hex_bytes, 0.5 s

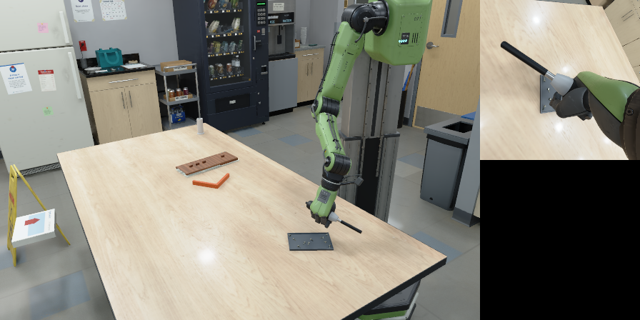R 265 723 1095, 6 93 36, -61 32 -72, 0, tips 35 63 103, 20 37 69, 6 36 68, -9 33 63. Base. Camera 778, -2 40 92, 100 4 0

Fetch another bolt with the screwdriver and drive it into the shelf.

8396EF8959ED8C7BDEFFF800800800800800800800800800800800800800800800
